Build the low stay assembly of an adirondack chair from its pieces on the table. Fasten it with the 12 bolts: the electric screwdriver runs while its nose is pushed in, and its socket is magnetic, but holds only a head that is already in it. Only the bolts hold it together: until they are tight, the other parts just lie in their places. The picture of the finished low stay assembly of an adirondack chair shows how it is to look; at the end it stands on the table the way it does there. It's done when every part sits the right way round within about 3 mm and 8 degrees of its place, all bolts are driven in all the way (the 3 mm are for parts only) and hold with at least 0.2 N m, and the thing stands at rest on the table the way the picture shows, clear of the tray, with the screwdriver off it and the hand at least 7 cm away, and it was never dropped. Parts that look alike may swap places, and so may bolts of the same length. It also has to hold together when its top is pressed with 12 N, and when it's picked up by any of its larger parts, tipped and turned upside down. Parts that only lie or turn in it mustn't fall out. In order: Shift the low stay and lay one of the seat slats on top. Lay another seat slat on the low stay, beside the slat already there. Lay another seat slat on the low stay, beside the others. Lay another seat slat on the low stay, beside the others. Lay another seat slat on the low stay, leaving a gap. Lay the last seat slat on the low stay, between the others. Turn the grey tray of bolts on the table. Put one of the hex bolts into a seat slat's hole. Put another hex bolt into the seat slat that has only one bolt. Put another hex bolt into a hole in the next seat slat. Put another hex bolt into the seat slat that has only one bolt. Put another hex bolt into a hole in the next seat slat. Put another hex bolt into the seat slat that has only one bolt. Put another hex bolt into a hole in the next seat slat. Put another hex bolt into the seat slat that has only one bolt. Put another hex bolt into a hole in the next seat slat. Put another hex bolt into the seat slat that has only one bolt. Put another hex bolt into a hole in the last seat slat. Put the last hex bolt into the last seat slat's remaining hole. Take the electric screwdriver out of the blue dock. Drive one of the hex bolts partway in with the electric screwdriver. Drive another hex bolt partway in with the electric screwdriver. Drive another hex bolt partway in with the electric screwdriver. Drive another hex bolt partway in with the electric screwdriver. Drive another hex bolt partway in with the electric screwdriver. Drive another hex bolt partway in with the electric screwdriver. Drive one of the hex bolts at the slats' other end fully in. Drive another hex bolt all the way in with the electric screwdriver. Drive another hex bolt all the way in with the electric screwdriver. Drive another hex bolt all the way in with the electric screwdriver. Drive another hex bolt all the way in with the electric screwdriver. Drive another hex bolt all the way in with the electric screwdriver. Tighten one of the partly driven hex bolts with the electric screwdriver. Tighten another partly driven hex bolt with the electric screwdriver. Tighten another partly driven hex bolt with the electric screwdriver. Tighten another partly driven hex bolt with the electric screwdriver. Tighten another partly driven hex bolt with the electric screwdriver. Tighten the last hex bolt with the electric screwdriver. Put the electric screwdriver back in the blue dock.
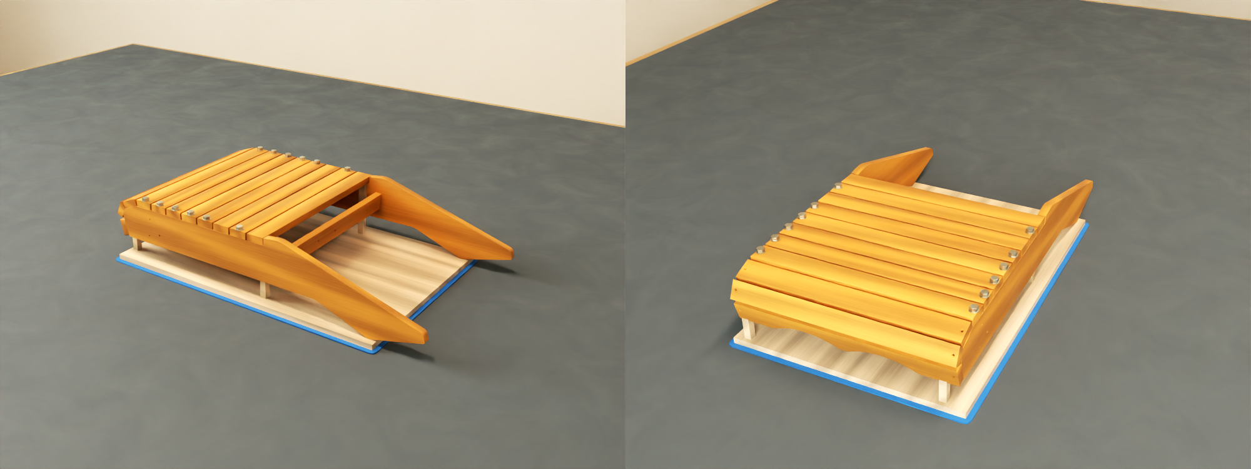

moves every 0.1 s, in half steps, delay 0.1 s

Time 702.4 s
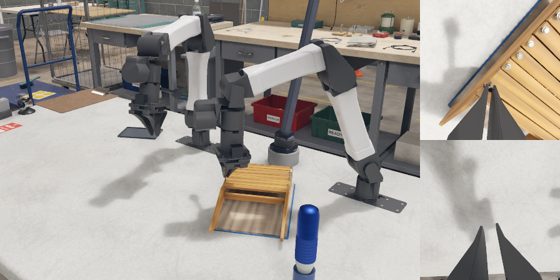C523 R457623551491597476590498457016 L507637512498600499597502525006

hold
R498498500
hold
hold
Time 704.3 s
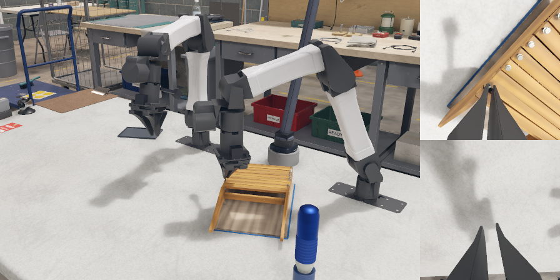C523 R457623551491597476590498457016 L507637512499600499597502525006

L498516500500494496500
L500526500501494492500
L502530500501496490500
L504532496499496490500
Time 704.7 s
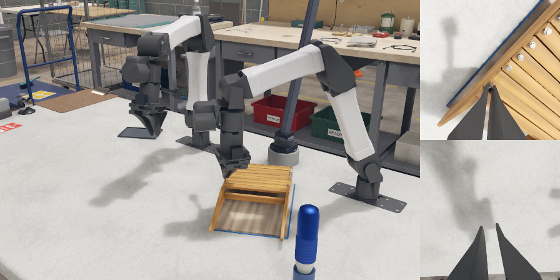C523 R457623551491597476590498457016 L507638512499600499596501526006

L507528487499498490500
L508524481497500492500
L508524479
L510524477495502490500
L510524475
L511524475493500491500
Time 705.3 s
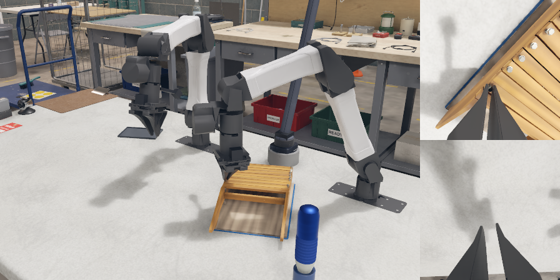C523 R457623551491597476590498457016 L507639511500600499596500527006

L511522473
L510520481
L504516498497500494500
L501512508500500496500
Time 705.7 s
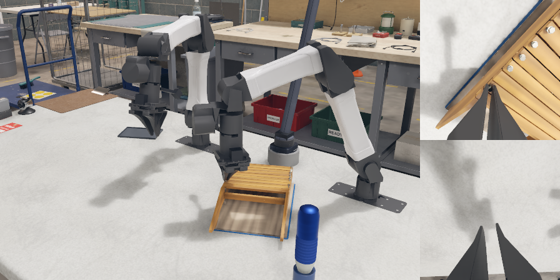C523 R457623551491597476590498457016 L507639511500600499596500526006

L501512510
hold
hold
hold
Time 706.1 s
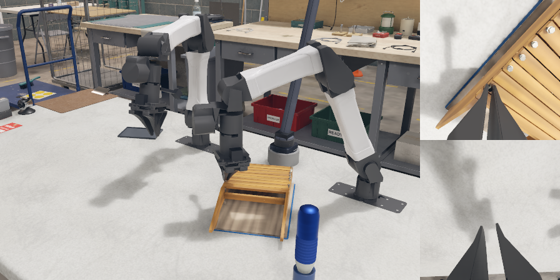C523 R457623551491597476590498457016 L507639512500600500597500526006

hold
hold
hold
hold
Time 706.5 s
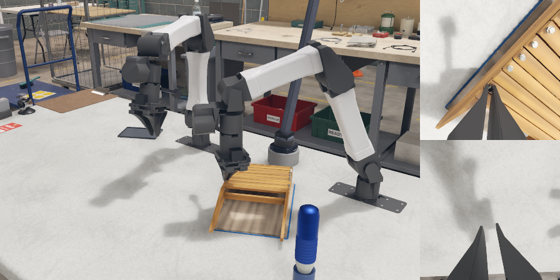C523 R457623551491597476590498457016 L507639512500600500597500526006

hold
hold
hold
hold
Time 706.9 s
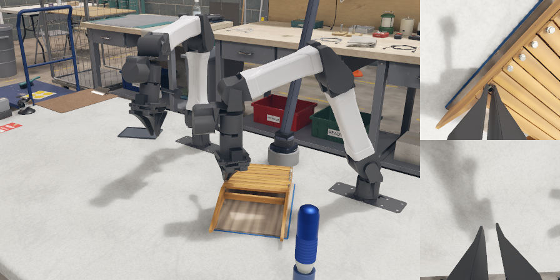C523 R457623551491597476590498457016 L507639512500600500597500526006

hold
hold
hold
hold
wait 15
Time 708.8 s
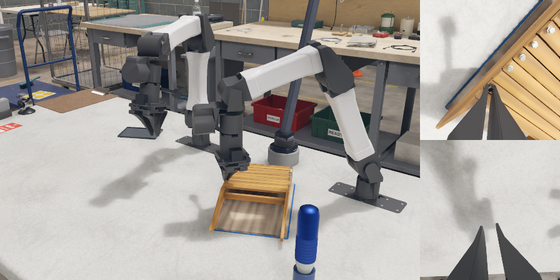C523 R457623551491597476590498457016 L507639512500600499597500526006

hold
hold
hold
hold
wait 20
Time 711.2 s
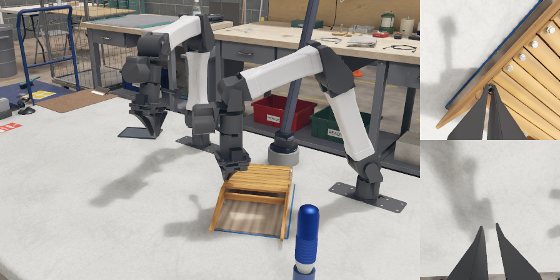C523 R457623552491597476590498457016 L507639512500600499597500526006

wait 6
L500508502500498496514
L498500500500500500510
L498494500500500502500
hold
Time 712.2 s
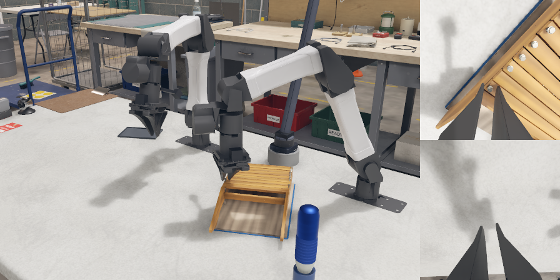C523 R457623552491597476590498457016 L507639512500600500597500526016

hold
hold
hold
hold
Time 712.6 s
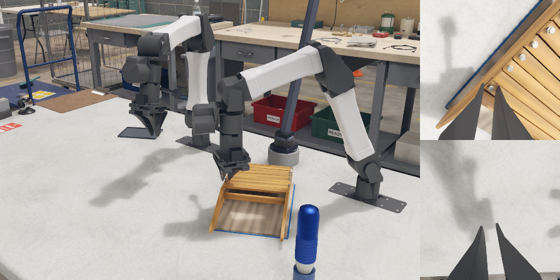C523 R457623552491597476590498457016 L507639512500600500596500526016

L496488500498500504500
L496474500499500508500
L496464500499500510500
L496462498497500512500
L496456496497502512500
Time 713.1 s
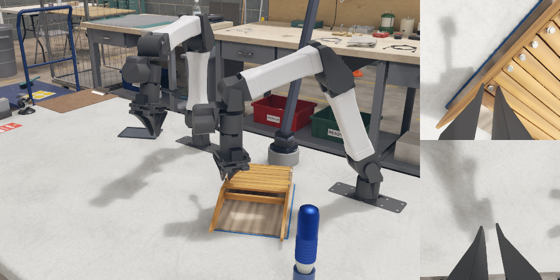C523 R457623552491597476590498457016 L507638512500600500596501526016

L495450492497506512500
L488446479496512517503
L475438456493522527500
L469434429488532537505
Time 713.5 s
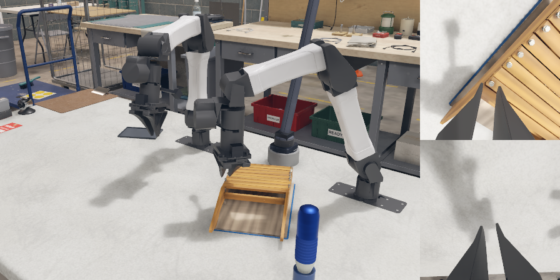C523 R457623552491597476590498457016 L506635511496600499597504523019

L477436394480542544500
L484440367473548549507
L495442348463552550500
L510450340456552545506
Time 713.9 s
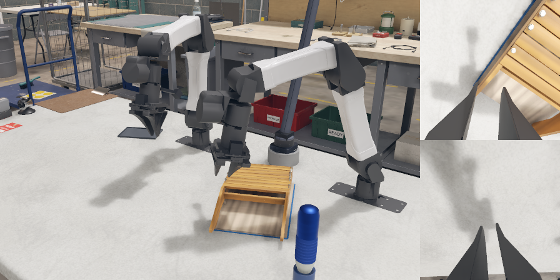C523 R457623552491597476590498457016 L504629497480598494597520511031

L518454339450550539500
L522452341443548536506
L528450344439546532500
L535446348434544527505
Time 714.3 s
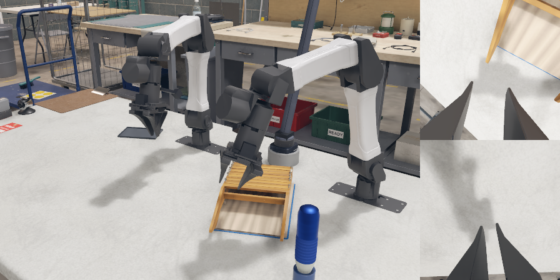C523 R457623552491597476590498457016 L509624472462590478592536487043

L543444349432540521500
L551442352427536515506
L562442355425532510500
L572442358424530504505
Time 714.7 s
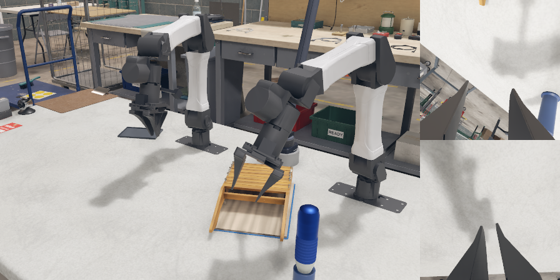C523 R457623552491597476590498457016 L515619453453580462587536468054

L580442359421526498500
L588442362421522494506
L594444374423520490500
L593448390428516487504
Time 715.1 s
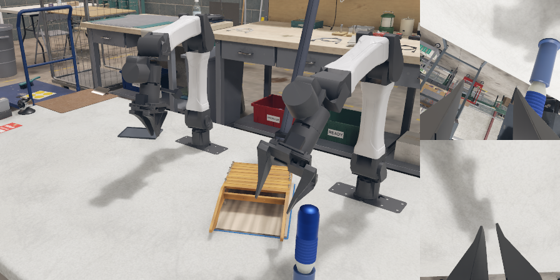C523 R457623552491597476590498457016 L528614434451565443585523452065

L587454411436512486500
L572462434450508487500
L550474461467504491500
L530484481481502496500
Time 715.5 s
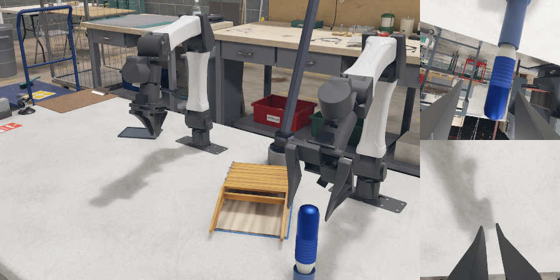C523 R457623552491597476590498457016 L541611422453553429585504447069

L517490492
hold
hold
hold
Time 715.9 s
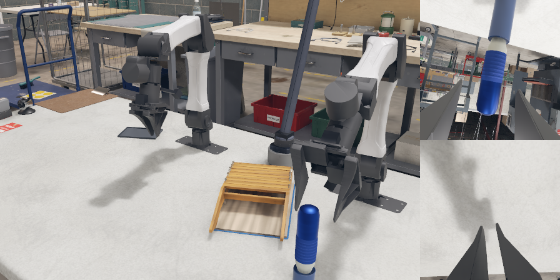C523 R457623552491597476590498457016 L543610420454551427585501447069

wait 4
L502492496
L491494473494500505500
L479498450492498505500
L472504439
L467512433
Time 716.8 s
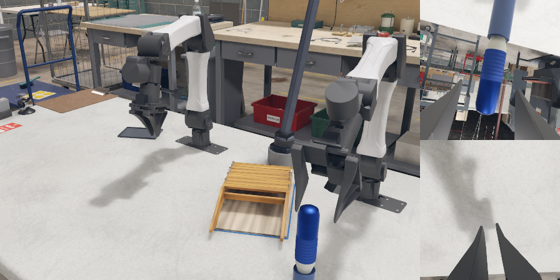C523 R457623552491597476590498457016 L543611418454550427585500447069

L469510437492498505500
L474504444
L479500448
L481498450
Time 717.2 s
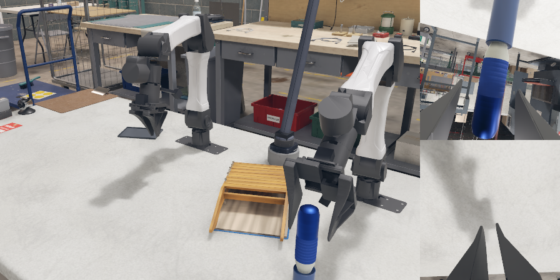C523 R457623552491597476590498457016 L539615412455551427585500447069

L483500451492498505500
L485502453
L488502459
L490500465496498502500
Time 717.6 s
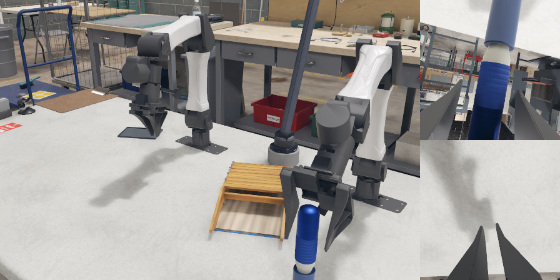C523 R457623552491597476590498457016 L537618408455550426585500448069

hold
hold
hold
L498490482
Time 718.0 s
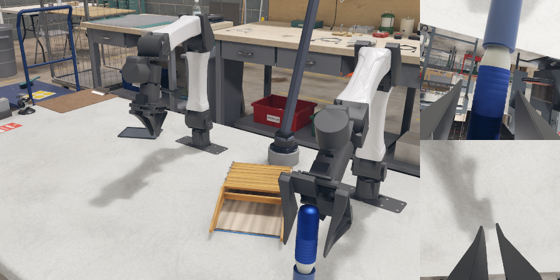C523 R457623552491597476590498457016 L536619406455550426585500448069

L498492482
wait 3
L498492482496498502460
L498492482496498502460
L498492482496498502460
L498492482496498502461
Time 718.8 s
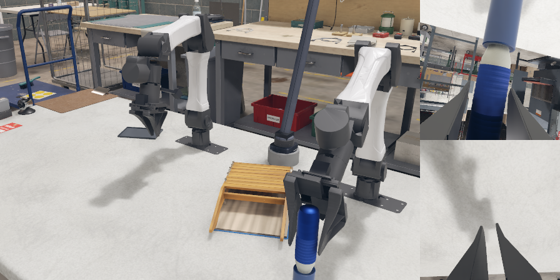C523 R457623552491597476591498457016 L536618406455550426585500448039

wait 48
R501498490494500503500 L498484482494498503500
R510502459488504497500 L496458482489500507500
R524506421477510490503 L496430480485500510500
R542506383466514483500 L494400479479502512500
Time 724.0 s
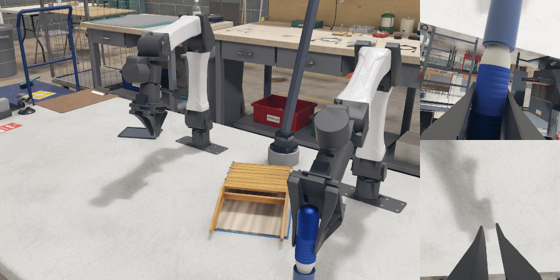C523 R457623551491596475590498457016 L536618406455550426585500448037

R563510351457518474493 L494376479475502515500
R584512337452518467500 L496358480477502512500
R599512331450518463494 L498342484477502512500
R614508338452516459500 L501324486
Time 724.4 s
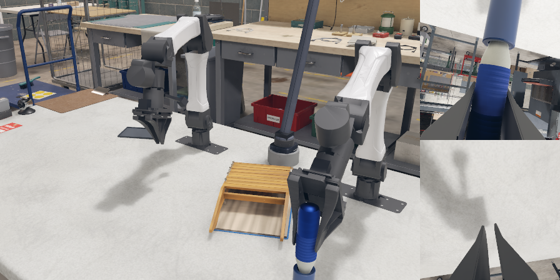C523 R463625538496593464588487454012 L536617406455551427585501448037

R623510349455512454500 L501318488477502512500
R631514364461510450500 L499334488481502510500
R638514377464506445500 L493352493485506508500
R645510389466504443503 L484362506486512505500
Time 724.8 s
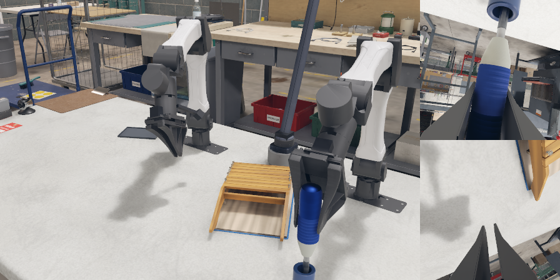C523 R481626516510582444581461457012 L536604405455551426585500448037

R655504402468500441497 L478366524486522503500
R664502413472496439500 L476360557482534504500
R669500426473492436493 L478362583480542502500
R671500442479490436500 L479382595482546502500
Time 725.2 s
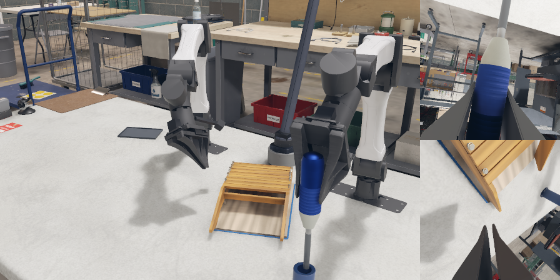C523 R498627505526572435572441463007 L536593407452551428583499444037

R673502460483486435500 L480394603482548502500
R669508479488484437500 L482400596481546506500
R658514492492482443500 L483408592481546506500
R631522505497484454500 L484414602481552506500
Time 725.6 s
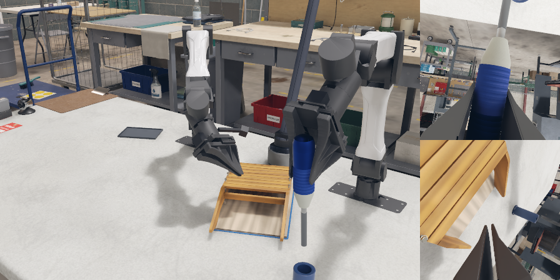C523 R523629499548556433554420473005 L534588421442555440570497429037

R598528510503486466504 L486422620482560504500
R560528514504490479504 L488428638484566504500
R529526513505494489497 L492432654484570504500
L494434661484572506500
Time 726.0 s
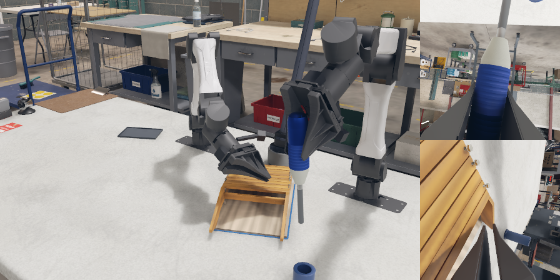C523 R536632500560549436545414476009 L534584432433556451556495418037

L499438663483574508500
L503444663483574512500
L506454660483574514500
L510466658484574516500
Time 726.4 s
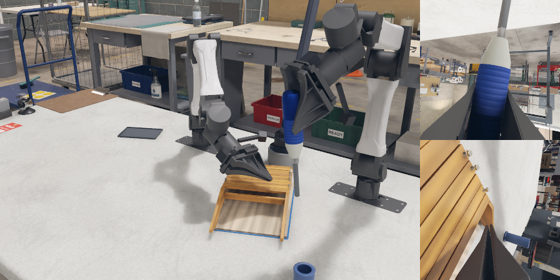C523 R536632500560548436544413476002 L534580452423556470531493405037

L512478658484574518500
L514488655484574522500
L518496655486574524500
L520498655487574527500
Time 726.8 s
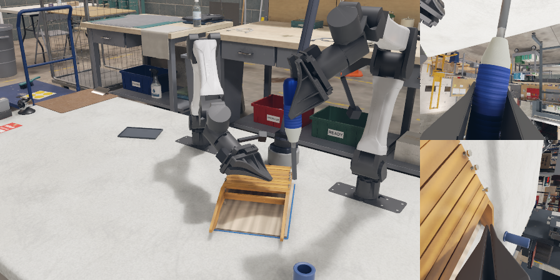C523 R536632500560548436544413477002 L538580472416554492503491400037

L524498652489574529500
L525498648489572533500
L526500640490568535500
L525508624491560533500
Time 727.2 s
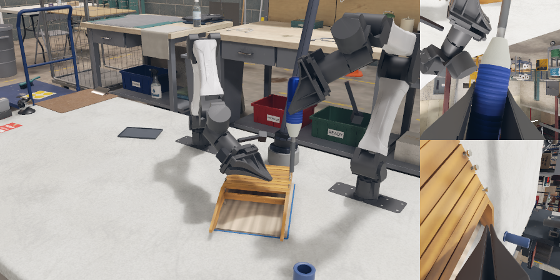C523 R536632500560548436544413476002 L543584491414550515477489403037

L519514603493550531500
L505514570491538529500
L494512541489526527500
L486502522
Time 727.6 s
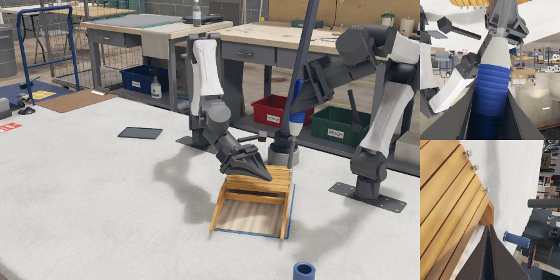C523 R536632500560548436544413476002 L548590505416544532459486410037

L481490510488514523500
L480476504490512523500
hold
hold
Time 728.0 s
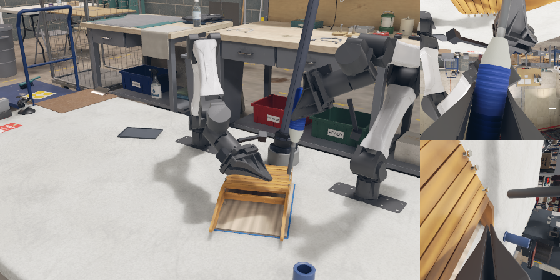C523 R536632500560548436544413476002 L549594507416543534456485411037

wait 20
R509518509
hold
hold
hold
hold
hold
hold
hold
R507514507506502497500 L482468506
R502498496500516498500 L478468498494510517500
R496482484498536498500 L473466493495510513500
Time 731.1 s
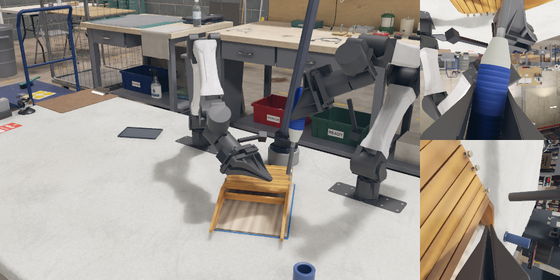C523 R537632500560548436544413476002 L548594507416543534456484411037

R492474481496556496500 L469470491497510510500
R490464483494570497500 L469470491497510510500
R489454487491576495500 L471468495497510512500
R485456491493578495500 L475470494497508512500
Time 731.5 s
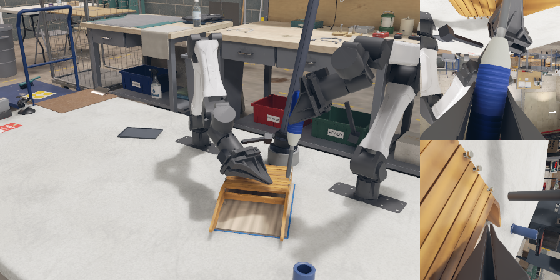C523 R537634501550550430540415467002 L547596506418545536455489411037

R488466497495572494500 L481482494503504510500
R490480505500562496500 L487494491507498505500
R497486510500542498500 L489496491509498505500
R503490512500524498500 L489496495509498505500
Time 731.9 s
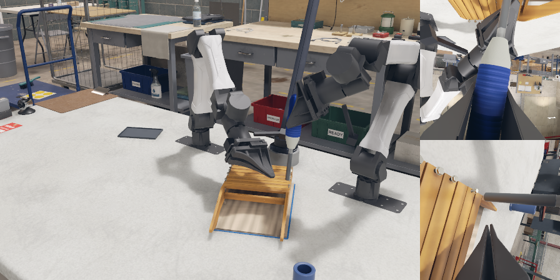C523 R538630501529549418529414459002 L546598505420546537455493411037

R501492510 L489496495
hold
L490490499
hold
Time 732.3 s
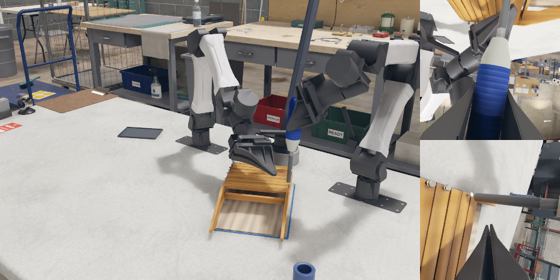C523 R539629501522548415525413457002 L546600504420547537457497410037

L490484501501502510500
R499498512 L490484501
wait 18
L488480499497504512500
L488472499494506517500
L488466497490506519500
hold
L488466497492504517500
L490466497496502517500
L490466497499500514500
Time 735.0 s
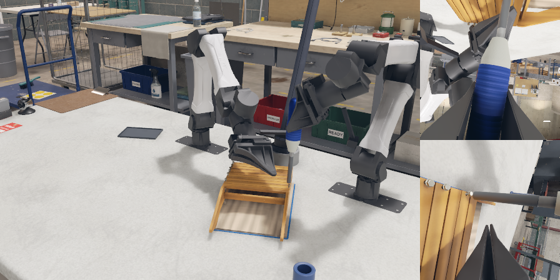C523 R539629501521548415525413457002 L546600504420547537457497410037

hold
hold
hold
hold
hold
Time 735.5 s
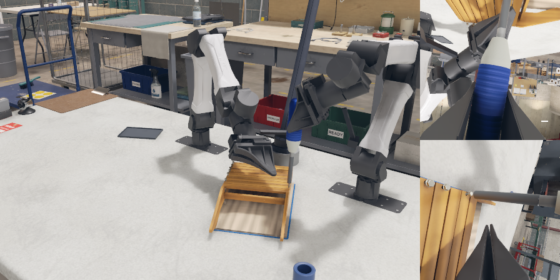C523 R539629501521548415525413457002 L546600503420547536458498409037

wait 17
L488466505
L487466511497506514500
hold
L487466511498508516500
L487466507494508517500
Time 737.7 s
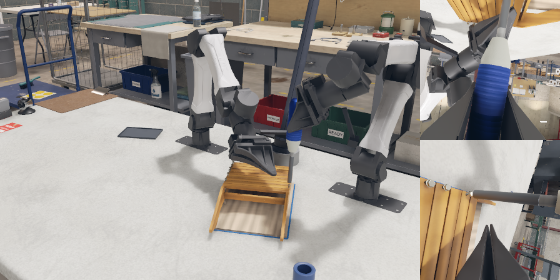C523 R539629501521548415525413457002 L546600504420547537458499409037

L486466503490510519500
hold
hold
L484470504492510517500
L482474502495508515500
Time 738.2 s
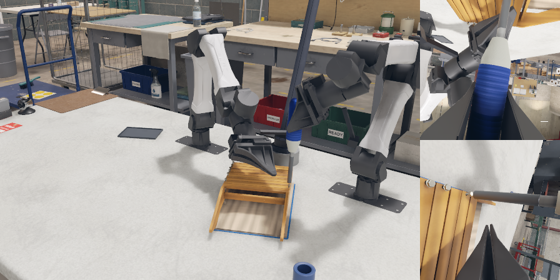C523 R539629501521548415525413457002 L546600504420547537457498410037

L482478502497508512500
L482482500499508510500
L482484498499508508500
L484484498499508508500
